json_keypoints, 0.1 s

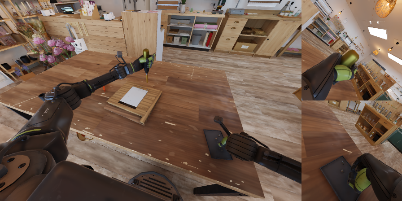R 390 -267 23, 14 10 -99, 60 -80 0, 0, tips 18 37 106, 18 57 108, 7 43 73, -10 41 66, -21 38 59. L 660 157 272, 7 -99 8, -98 -8 -16, 0, tips 36 -65 102, 20 -35 72, 6 -34 72, -9 -29 68, -21 -28 67. Base. Head 17 47. Camera 99 23 544, 65 20 -73, 29 -96 0
{"right": {"points": [373.9, -279.5, 140.8, 384.2, -259.0, 22.6, 396.3, -274.9, 22.5], "thumb": [17.7, 36.8, 106.4], "index": [18.4, 57.4, 107.7], "middle": [6.6, 42.9, 73.3], "ring": [-9.6, 40.5, 65.6], "little": [-21.4, 38.5, 59.1]}, "left": {"points": [651.7, 276.5, 263.0, 649.7, 156.3, 270.7, 669.4, 157.9, 274.0], "thumb": [36.4, -65.1, 101.9], "index": [19.6, -35.1, 71.9], "middle": [5.7, -33.6, 71.7], "ring": [-8.6, -28.8, 67.7], "little": [-20.9, -27.9, 66.8]}, "base": [0.0, 0.0, 0.000], "head": [0.294, 0.816]}

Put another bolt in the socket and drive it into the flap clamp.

{"right": {"points": [373.7, -279.5, 140.8, 384.2, -259.0, 22.6, 396.3, -274.9, 22.6], "thumb": [17.8, 36.5, 106.6], "index": [18.1, 57.4, 107.7], "middle": [6.6, 43.4, 74.1], "ring": [-9.6, 40.6, 65.7], "little": [-21.3, 38.6, 59.8]}, "left": {"points": [651.4, 276.5, 264.7, 649.2, 156.3, 271.4, 669.3, 157.8, 274.8], "thumb": [33.5, -69.3, 99.7], "index": [21.6, -43.1, 53.9], "middle": [4.7, -44.6, 54.7], "ring": [-10.1, -43.8, 53.7], "little": [-21.9, -38.9, 46.9]}, "base": [0.1, -0.1, 0.000], "head": [0.292, 0.816]}
